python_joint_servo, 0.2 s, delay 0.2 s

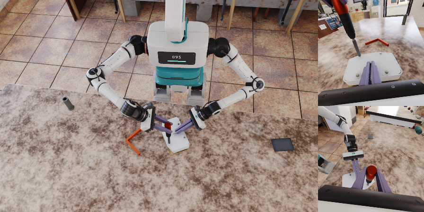R joints 91 39 -85 90 -56 61 -47, 498 -12 1019, -3 72 -69, 100 3 -1, 34. L joints 23 48 -52 120 -119 36 -16, 422 22 833, 36 -77 -52, -91 -42 0, 4. Torso joints 337. Base. Camera 1091 85 2176, -53 -12 -84, -11 99 -7
right.servo_j([1.597, 0.675, -1.491, 1.569, -0.979, 1.072, -0.829])
right.gripper.move(0.034)
left.servo_j([0.406, 0.841, -0.902, 2.094, -2.081, 0.621, -0.277])
left.gripper.move(0.004)
torso.move(0.337)
base.move(0.000, 0.000, 0.000)

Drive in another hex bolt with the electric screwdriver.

right.servo_j([1.587, 0.675, -1.496, 1.570, -0.985, 1.064, -0.834])
right.gripper.move(0.025)
left.servo_j([0.409, 0.837, -0.906, 2.086, -2.082, 0.632, -0.276])
left.gripper.move(0.007)
